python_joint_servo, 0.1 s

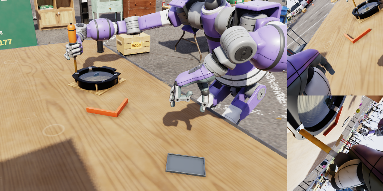R joints 88 56 -48 57 -35 64 3, 677 -336 163, 93 34 -14, -36 92 -16, 0, tips 35 63 103, 20 36 71, 5 34 71, -9 30 67. L joints 119 80 -78 101 110 -65 -32, 499 332 175, 0 0 -100, -65 76 0, 47, tips 15 -4 123, 15 -89 124, 6 -44 74, -10 -40 66. Torso joints 331. Base. Camera 944 815 531, -47 -76 -45, -86 51 2
right.servo_j([1.529, 0.971, -0.830, 0.989, -0.619, 1.118, 0.050])
right.gripper.move(0.000)
right.move_thumb(0.035, 0.063, 0.103)
right.move_index(0.020, 0.036, 0.071)
right.move_middle(0.005, 0.034, 0.071)
right.move_ring(-0.009, 0.030, 0.067)
left.servo_j([2.069, 1.401, -1.369, 1.759, 1.914, -1.136, -0.561])
left.gripper.move(0.047)
left.move_thumb(0.015, -0.004, 0.123)
left.move_index(0.015, -0.089, 0.124)
left.move_middle(0.006, -0.044, 0.074)
left.move_ring(-0.010, -0.040, 0.066)
torso.move(0.331)
base.move(0.000, 0.000, 0.000)

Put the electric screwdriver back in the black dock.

right.servo_j([1.525, 1.006, -0.829, 1.056, -0.617, 1.092, 0.092])
right.move_thumb(0.034, 0.066, 0.102)
right.move_index(0.021, 0.043, 0.056)
right.move_middle(0.006, 0.043, 0.057)
right.move_ring(-0.010, 0.041, 0.052)
left.move_middle(0.006, -0.044, 0.075)
